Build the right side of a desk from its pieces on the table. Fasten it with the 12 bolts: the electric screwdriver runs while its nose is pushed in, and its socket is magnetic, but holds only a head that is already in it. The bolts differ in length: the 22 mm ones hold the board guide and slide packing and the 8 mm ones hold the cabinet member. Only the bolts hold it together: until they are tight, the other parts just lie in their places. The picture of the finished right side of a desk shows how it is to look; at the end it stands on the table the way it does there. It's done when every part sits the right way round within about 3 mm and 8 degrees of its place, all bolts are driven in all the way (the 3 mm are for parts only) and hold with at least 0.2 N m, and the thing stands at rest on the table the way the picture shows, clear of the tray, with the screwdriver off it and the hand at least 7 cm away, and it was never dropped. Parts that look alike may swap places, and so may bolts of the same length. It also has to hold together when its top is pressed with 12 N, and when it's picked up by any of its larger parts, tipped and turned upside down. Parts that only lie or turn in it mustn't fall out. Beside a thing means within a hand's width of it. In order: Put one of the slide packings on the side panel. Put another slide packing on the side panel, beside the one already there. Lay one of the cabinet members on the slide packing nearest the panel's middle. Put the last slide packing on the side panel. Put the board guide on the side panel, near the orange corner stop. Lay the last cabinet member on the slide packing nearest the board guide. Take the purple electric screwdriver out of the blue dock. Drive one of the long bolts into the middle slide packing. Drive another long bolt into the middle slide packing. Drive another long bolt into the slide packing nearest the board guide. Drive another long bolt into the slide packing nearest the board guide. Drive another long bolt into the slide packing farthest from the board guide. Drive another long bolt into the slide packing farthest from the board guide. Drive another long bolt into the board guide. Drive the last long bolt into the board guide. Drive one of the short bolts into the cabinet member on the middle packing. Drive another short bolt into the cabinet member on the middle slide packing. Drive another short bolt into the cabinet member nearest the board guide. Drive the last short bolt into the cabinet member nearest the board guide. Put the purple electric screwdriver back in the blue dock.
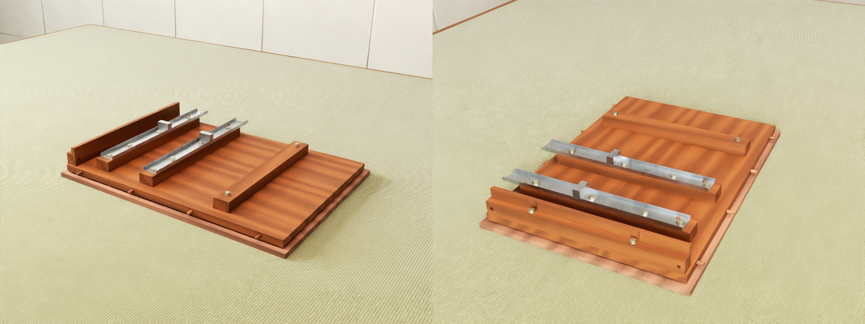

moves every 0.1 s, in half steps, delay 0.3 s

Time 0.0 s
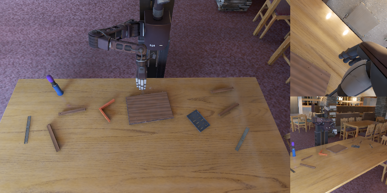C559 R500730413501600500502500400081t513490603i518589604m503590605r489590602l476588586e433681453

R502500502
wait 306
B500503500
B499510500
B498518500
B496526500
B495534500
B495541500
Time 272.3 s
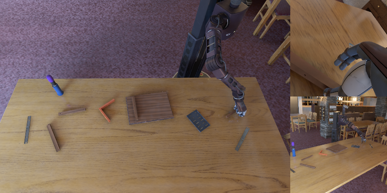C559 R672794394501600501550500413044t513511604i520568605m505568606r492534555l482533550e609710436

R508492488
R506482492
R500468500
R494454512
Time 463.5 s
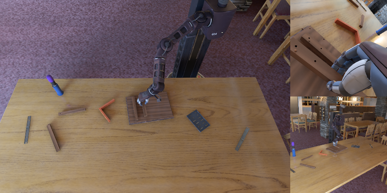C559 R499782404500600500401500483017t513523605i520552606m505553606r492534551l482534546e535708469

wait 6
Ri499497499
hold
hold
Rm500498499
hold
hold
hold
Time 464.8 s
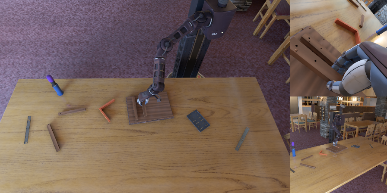C559 R499782404500600500401500483017t513523605i520553606m505553606r492534551l482534546e535708469

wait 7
Rt500506498
hold
hold
hold
hold
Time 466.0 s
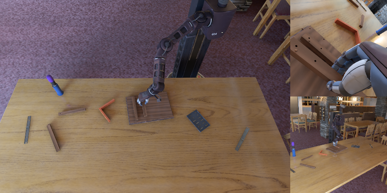C559 R499782404500600500401500483017t513524604i520553606m505553606r492534551l482534546e535708469

hold
R502500502
R504506502
R506512500500502500500
R508518500
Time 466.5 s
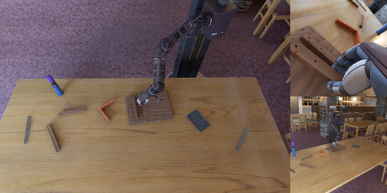C559 R499782404500600500401500483017t513524604i520553606m505553606r492534551l482534546e535708469

R510524500498502500500
R510528502e516514486
R508524502500502500500
R506518500
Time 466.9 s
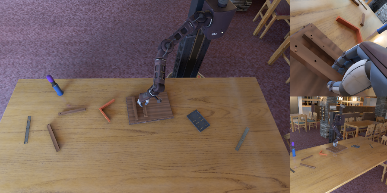C559 R500786404501600499401501484017t513524604i520553606m505553606r492534551l482534546e536710468

R504512502
R502506502
hold
hold
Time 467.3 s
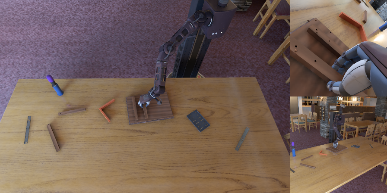C559 R501790404501600500401501485017t512524604i520553606m505553606r492534551l482534546e539712466

R502498502t501505499
hold
hold
hold
hold
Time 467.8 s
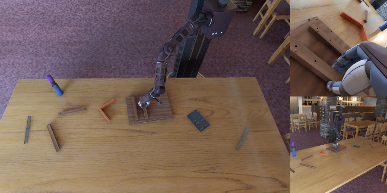C559 R501791404501600500401501485017t513524604i520553606m505553606r492534551l482534546e539713466

R504500502500500502500
hold
R504502504
R502504504
R502504504
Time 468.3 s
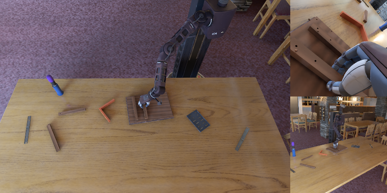C559 R501791404500600500401500485017t513523604i520553606m505553606r492534551l482534546e540713466

R502504502
hold
hold
R502498502
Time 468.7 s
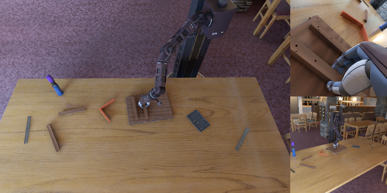C559 R501792404500600500401500485017t513523604i520552606m505553605r492534551l482534546e540713466

hold
hold
hold
hold
hold
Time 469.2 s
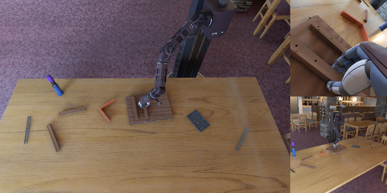C559 R501792404500600500401500485018t513523605i520553606m505553606r492534551l482534546e540714466

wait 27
Rt500503500i500499500m500499500
Rt500501500i500499500m500499500
R504498502t500498500i500502500m500502500
R504500502
hold
Rt500501500
Rt500499500i500503500m500503500r500500502l500500501
Rt500499500r500499502
Rt500499500r500499503l500500501
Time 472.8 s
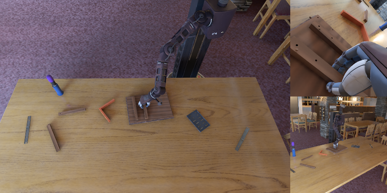C559 R501792404500600500401500485021t513522605i520555606m505555606r492534551l482534546e540714466

Rr500500503l500499503
Rt500499500i500502500m500502500
hold
hold
hold
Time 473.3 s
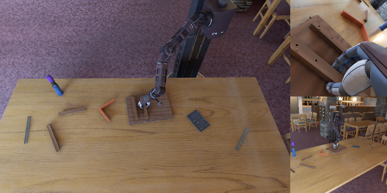C559 R501792404500600500401500485024t512521605i520557606m505558606r492534555l482533549e540714466

hold
R502494502
R502488502
R502478502
R502470502
R500464502
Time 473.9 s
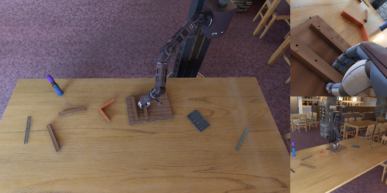C559 R501791404500600500401500485027t512520605i520559606m505559606r492534555l482533550e539713466

R502466502
R502466502
R502472502
R502478502
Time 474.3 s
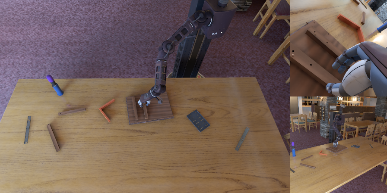C559 R501785404500600500401500485027t512520605i520559606m505559606r492534555l482533550e536709468

R502486502t500491500i500508500m500508500
R502490502
hold
hold
